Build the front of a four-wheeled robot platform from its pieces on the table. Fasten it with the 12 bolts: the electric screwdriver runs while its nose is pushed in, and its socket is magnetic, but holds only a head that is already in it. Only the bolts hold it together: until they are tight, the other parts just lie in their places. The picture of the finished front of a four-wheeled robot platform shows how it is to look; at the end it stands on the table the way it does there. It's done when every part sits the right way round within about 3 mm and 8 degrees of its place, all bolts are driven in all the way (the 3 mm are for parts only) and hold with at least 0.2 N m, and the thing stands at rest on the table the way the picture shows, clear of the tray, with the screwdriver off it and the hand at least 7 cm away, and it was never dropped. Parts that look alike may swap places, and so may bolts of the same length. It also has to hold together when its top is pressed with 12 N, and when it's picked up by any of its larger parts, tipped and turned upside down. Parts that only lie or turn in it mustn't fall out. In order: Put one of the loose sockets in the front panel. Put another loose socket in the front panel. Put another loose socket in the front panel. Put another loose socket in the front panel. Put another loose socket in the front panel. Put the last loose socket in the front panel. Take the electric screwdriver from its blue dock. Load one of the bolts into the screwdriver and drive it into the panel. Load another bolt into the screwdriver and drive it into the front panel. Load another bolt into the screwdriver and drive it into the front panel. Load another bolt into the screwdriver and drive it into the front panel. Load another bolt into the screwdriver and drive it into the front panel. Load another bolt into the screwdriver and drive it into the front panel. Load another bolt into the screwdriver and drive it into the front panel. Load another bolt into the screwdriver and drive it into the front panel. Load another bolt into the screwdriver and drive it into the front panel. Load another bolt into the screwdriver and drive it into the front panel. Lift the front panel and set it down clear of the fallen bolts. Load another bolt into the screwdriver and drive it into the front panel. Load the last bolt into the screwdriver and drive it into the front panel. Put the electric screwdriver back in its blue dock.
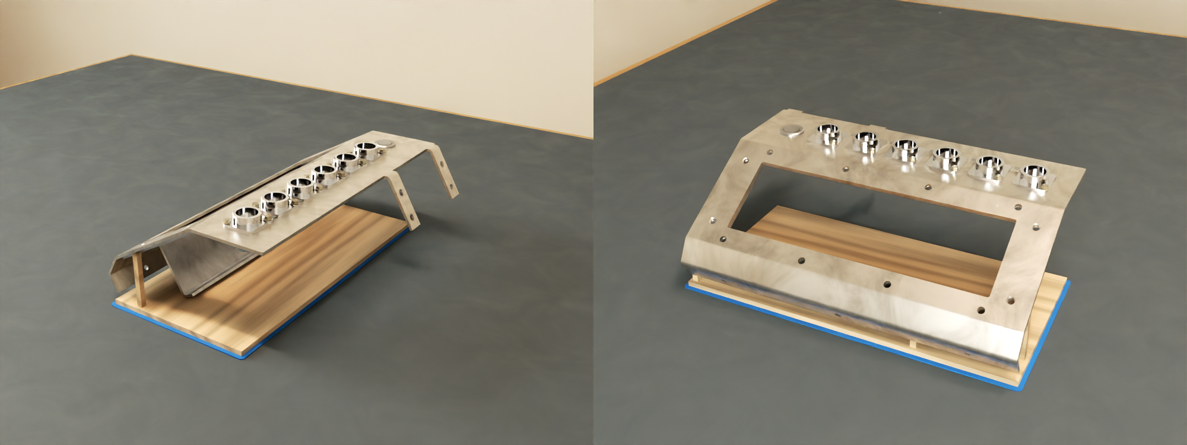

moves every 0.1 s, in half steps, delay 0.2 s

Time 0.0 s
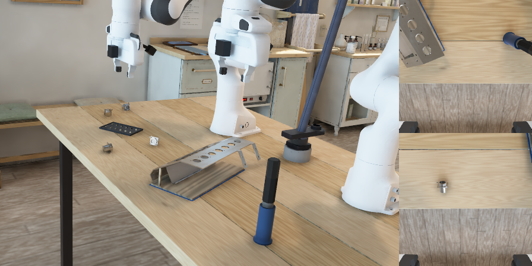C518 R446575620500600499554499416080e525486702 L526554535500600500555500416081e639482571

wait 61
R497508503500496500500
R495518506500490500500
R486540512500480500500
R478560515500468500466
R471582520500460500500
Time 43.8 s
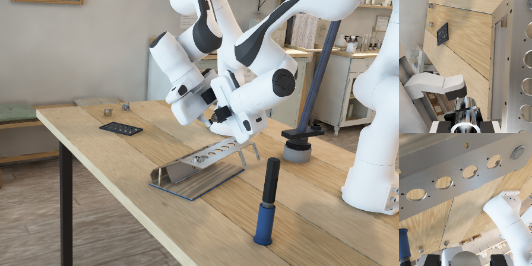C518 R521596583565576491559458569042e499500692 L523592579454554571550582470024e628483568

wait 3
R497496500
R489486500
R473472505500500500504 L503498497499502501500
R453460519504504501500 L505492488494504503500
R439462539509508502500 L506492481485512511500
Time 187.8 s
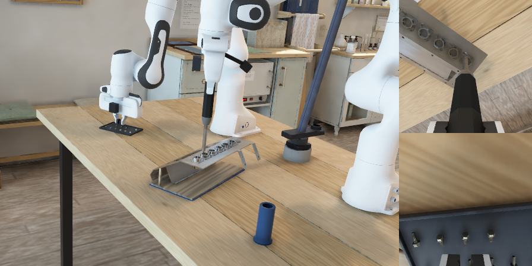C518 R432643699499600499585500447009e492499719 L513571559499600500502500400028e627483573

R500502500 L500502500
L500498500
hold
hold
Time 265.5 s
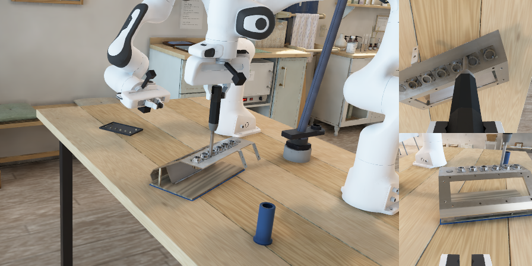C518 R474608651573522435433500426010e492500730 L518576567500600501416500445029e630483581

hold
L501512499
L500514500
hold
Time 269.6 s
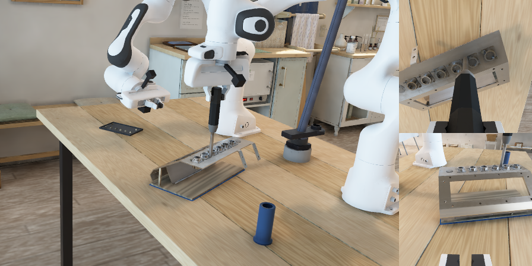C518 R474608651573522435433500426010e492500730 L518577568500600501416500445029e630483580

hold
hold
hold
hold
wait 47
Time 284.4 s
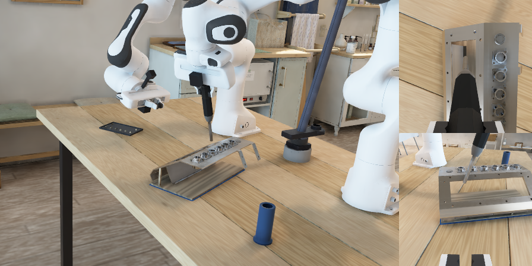C518 R474608651572522435433499426010e492500730 L513581598519594527583500444029e612487562

R507506487473486535540
R510510480462480550540
R512512473456476560527
R512514473452472564500e506494497
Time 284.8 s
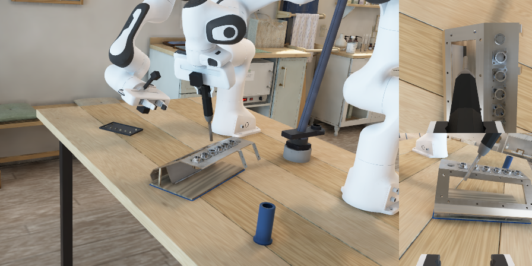C518 R476609648573528437444470423057e492500730 L513581598519594527583500444029e612487562

R512512473452468567500
R514512473450466566500
R516512474452464564500
R515514475453462563500e500500503
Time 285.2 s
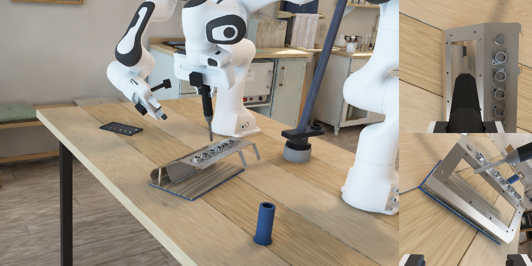C518 R478612643571539441481430432070e493499729 L513581598519594527583500444029e612487562

R513514474453458563500
R513514474453456560500
R513512474456452560500
R513514474457450558500
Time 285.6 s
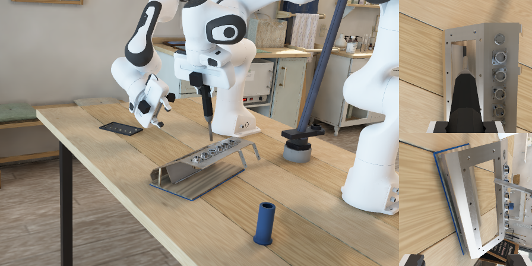C518 R481615637567550446536414464070e493499730 L513581598519594527583500444029e612487562

R514514473457448556500
R514514473457446553500
R514512473460444553500
R513514474460442553500
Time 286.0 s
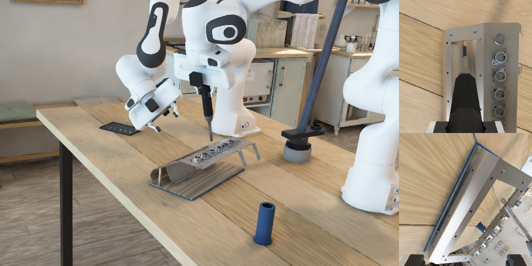C518 R484618632563561452574434513070e490501729 L513581598519594527583500444029e612487562

R515514475461440551500
R515516475462438547500
R512526478469444539500
R509540481476454532500
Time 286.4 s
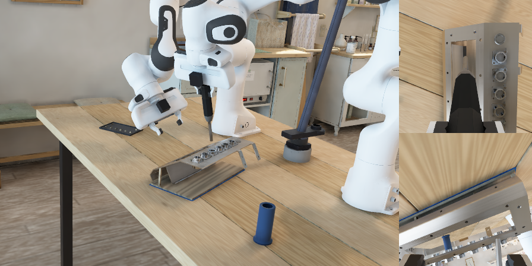C518 R487621625556573460572481567070e486505727 L513581598519594527583500444029e612487562

R507546490485472519500
R504546496
R499542499
R499532499501502501500
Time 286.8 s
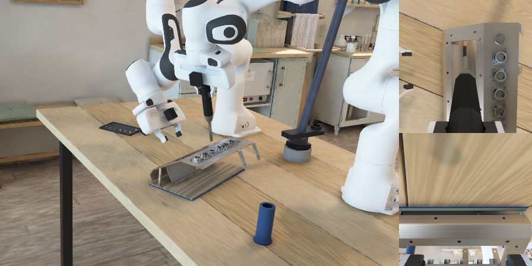C518 R489630623554576464556500583070e480511723 L513581598519594527583500444029e612487562

R500518500
hold
hold
hold
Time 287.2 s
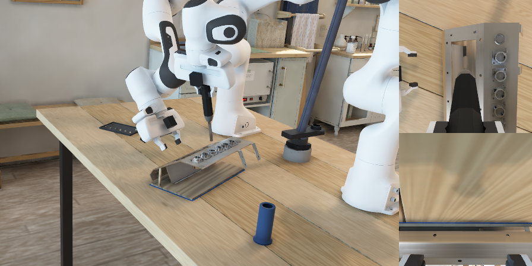C518 R489634623553577464556500583070e478514721 L513581598519594527583500444029e612487562

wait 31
R499498501 L500496500
R494488503 L500486500
R489472506 L500470500
R478450515497496503500 L499444501500502500500
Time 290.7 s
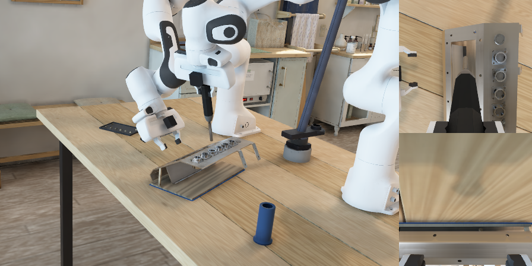C518 R488634623553577464556500583070e478513721 L513581598519594527583500444029e612487562

R467438530495488509500 L496424507502512504500
R454456556491470524500 L487426523501538514500
R444486579485454537460 L476442541501562523500
R439508590483444542460 L472458553501578525500e476508478
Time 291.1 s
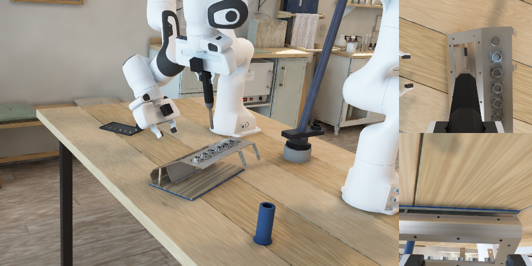C518 R483624628551579465551505586070e483507727 L512569599518595526578503438029e616486566

R437516595486440542460 L470468559501584525500
R437518595490436543460 L470472556501586525500
R436520596493434540465e530482517 L470474556501586523500
R436518593494434538500 L470472556499586521500
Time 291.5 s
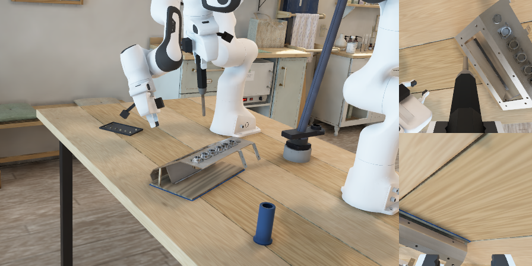C518 R470625647537589474506525597037e491502735 L506560610513598517529513405029e612487564

R435516595499434537500 L468472558495586520500
R433514596503432535500 L469470561494586519500
R435514595506430532500 L471472558494584516500
R435514595508432529500 L472474553492580512500
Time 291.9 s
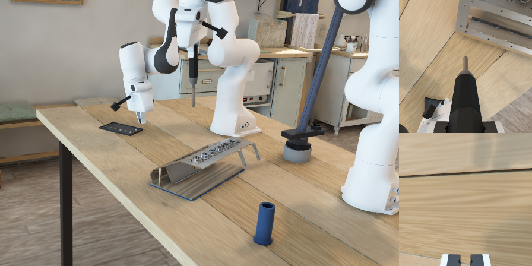C518 R455629669518598487446521581009e498498741 L499554624505600507456509411029e600493560

R439518590510434528500 L475478548492572509500
R453534568508450521500 L483496533495546506500
R472550542506470511500 L492514514499518504500
R488552519504486504500 L497516503501504501500
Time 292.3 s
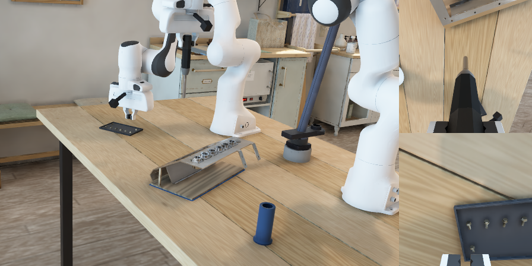C518 R443632686503600497414504551009e499498743 L494550633501600501419501442029e592498562

R496540507 L500506500
R503522500 L500498500500500500500
hold
L500498500
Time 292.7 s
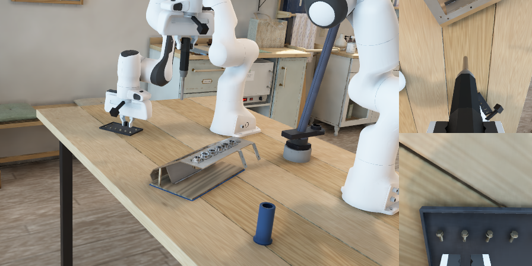C518 R441642690500600499409501542009e492504745 L493552634500600501416501445029e590499563

hold
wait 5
R499504501501504501500
R499510501500506503500
hold
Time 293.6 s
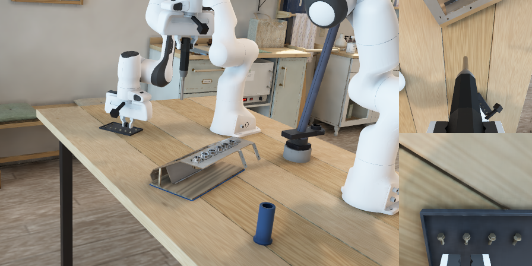C518 R441642690500600499410500543009e491505744 L493552634500600501416500445029e590499563

R501504501500502500500
hold
hold
hold
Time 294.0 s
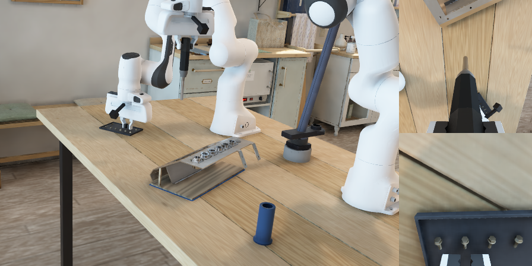C518 R441644690499600500411499545009e490505744 L493552634500600501416500445029e590499563

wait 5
R500502500
R500504500
R500504500
hold
R499504501
R500504500
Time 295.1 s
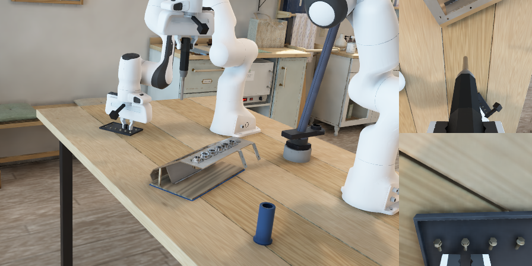C518 R441644690499600500411499545009e490506744 L493552634500600501416500445029e590499563

R500504500
R500502500500498500500
hold
hold
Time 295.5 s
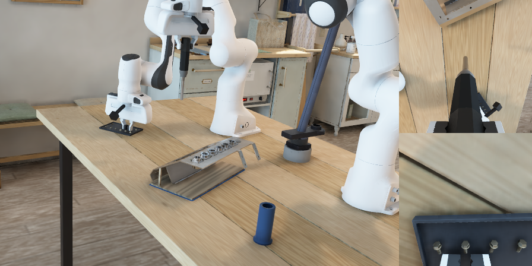C518 R441645690499600500411500545009e489506744 L493552634500600501416500445029e590499563

hold
R499502501
hold
R500502500
hold
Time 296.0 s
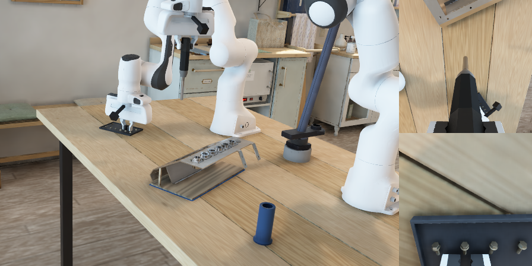C518 R441645690499600500410500544009e489506744 L493552634500600501416500445029e590499563

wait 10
R500502500
hold
R500502500
hold
hold
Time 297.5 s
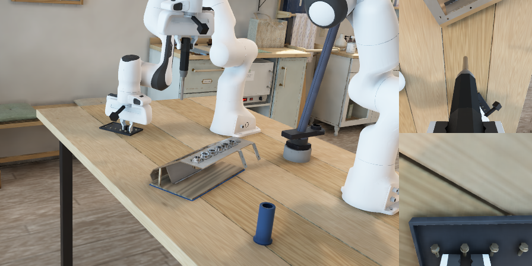C518 R441646690499600500410500544009e489507744 L493552634500600501416500445029e590499563

hold
hold
R500502500500500500492
hold
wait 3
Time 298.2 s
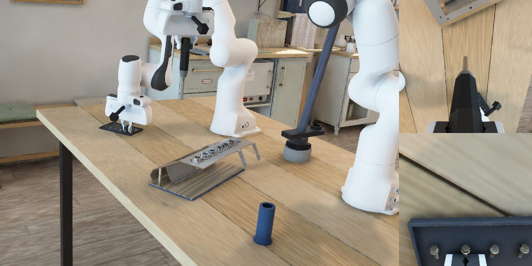C518 R441646690499600500410500544002e488507744 L493552634500600501416500445029e590499563

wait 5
R500496500
R501484499
R503470497499504499500
R507452493497522494500
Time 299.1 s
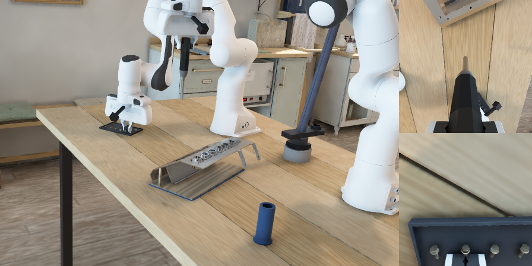C518 R441646690499600500410500544002e489507744 L493552634500600501416500445029e590499563

R514442485494542489500
R518452478491564483500
R523472472489580479500
R526482469492588473500
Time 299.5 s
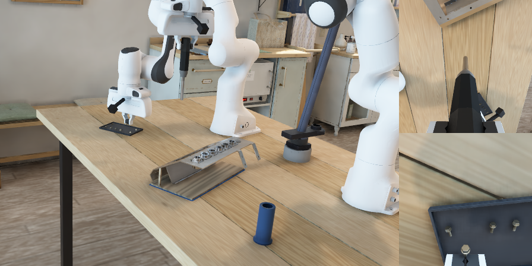C518 R442637689503600497419504558002e496500743 L493552634500600501416500445029e590499563

R524480468495588470500
R524480468499586469500
R524482468501586466500
R524482468504584463500
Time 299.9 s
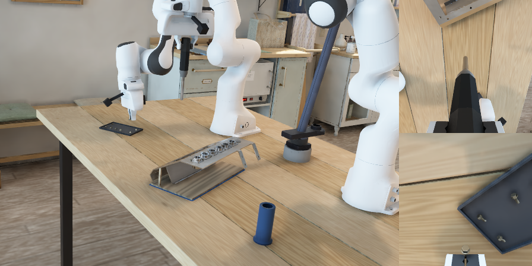C518 R447631682515598485471519594002e500498743 L493552634500600501416500445029e590499563

R526480469507584460500
R527480468508582459500
R527480468511580456500
R527482468514576453500
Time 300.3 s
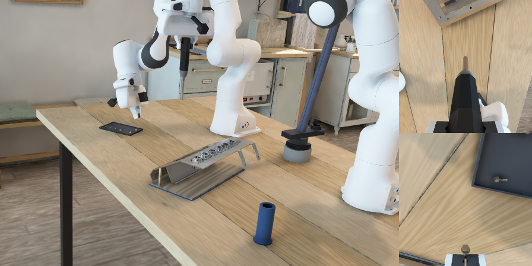C518 R453627676528592474538514591002e501497742 L493552634500600501416500445029e590499563

R527480468516574450500
R528480469521574448500
R527480471523572445500
R527482471525568444500
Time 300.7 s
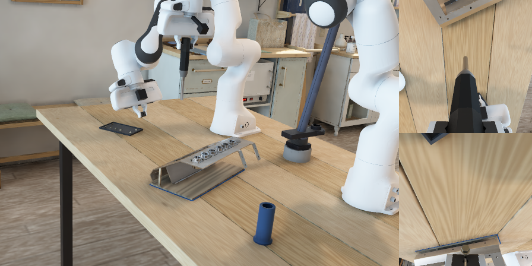C518 R459623669540584463583484554002e502495739 L493552634500600501416500445029e590499563

R526482469526566442500
R526482469530564441500
R526480469533560438500
R527480471533558435500
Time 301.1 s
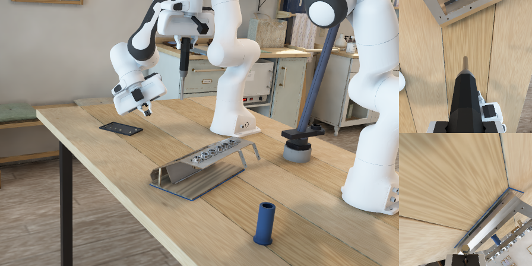C518 R464619662551572453582443501002e502494735 L493552634500600501416500445029e590499563

R529480472534554433500
R529480472537550433500e490506496
R529480472540548430500
R529482472541544429500
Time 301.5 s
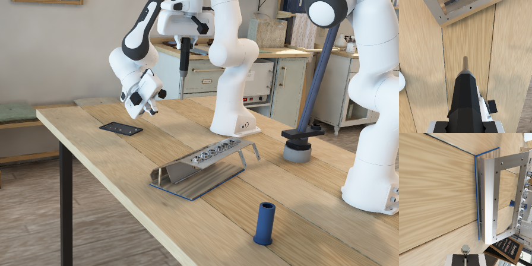C518 R470615656560558445537419454002e501494731 L493552634500600501416500445029e590499563

R527482471542540427500
R527480471544536429500
R529480472545532427500
R530480470545528425500e482512499
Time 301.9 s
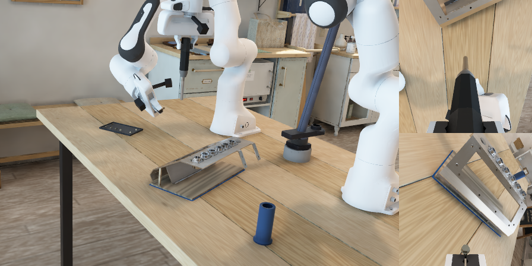C518 R477611649568541439469440426002e498495729 L493552634500600501416500445029e590499563

R535480467542524427500
R545482457530516449500
R553486451517508472500
R546490458
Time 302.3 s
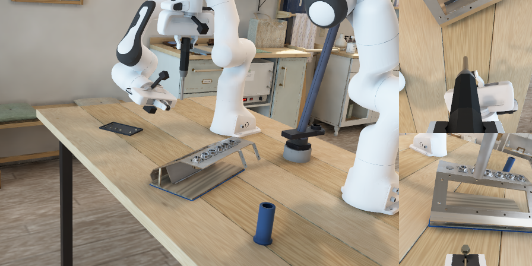C518 R483607643572526436437486424002e496497728 L493552634500600501416500445029e590499563

R531494472501502499500
R515498487e503500500
R506500497500500500500
hold
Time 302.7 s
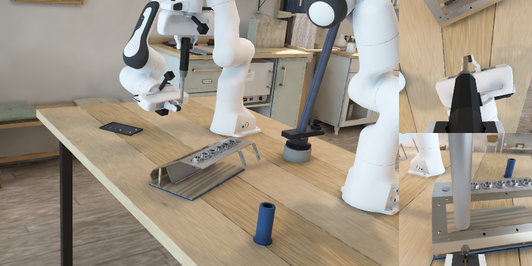C518 R493604634573522435433500426002e497495724 L493552634500600501416500445029e590499563

hold
hold
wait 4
L500502500
L500508500
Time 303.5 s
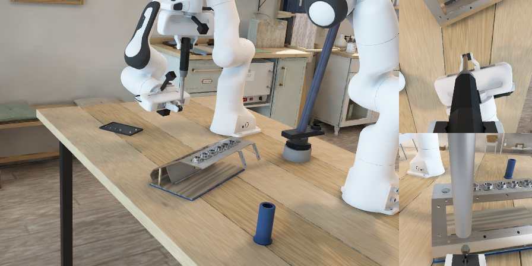C518 R493604634573522435433500426002e497496724 L493552634500600501416500445029e590499563

L499516499
L499518499e494506492
L500514500
L500506500
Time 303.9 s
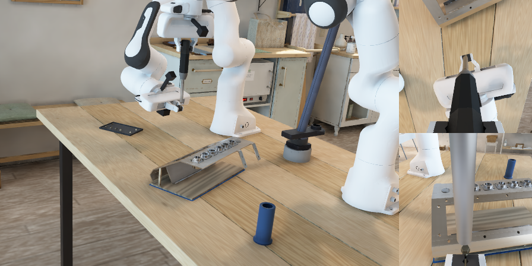C518 R493604634573522435433500426002e497496724 L493555634500600501416500445029e590500562

L500502500
hold
L500500500
hold
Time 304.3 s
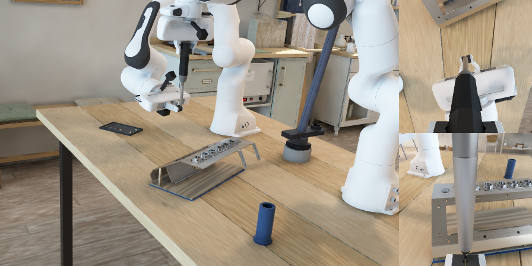C518 R493604634573522435433500426002e497496724 L493556634500600501416500445029e589500561

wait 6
L497498500
L497498500500518500500
L500500500500542500500
L501500499500562500500
L501498501500572500500
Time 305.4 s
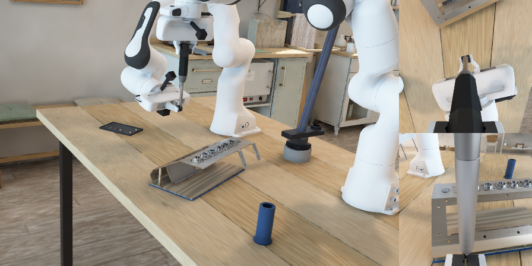C518 R493604634573522435433500426002e497496724 L493557634500600501414500449029e589501561

L500498500500576500500e484516482
L500498500500578500500
L499500499500578500500
L500498500500576500500
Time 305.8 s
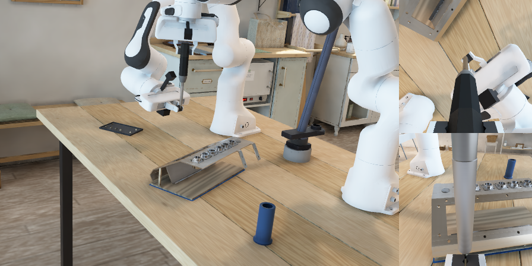C518 R493604634573522435433500426002e497496724 L493557634500600501400500499029e587503558

L500498500500544500500
L499500501500502500500
L499500501500484500500
hold
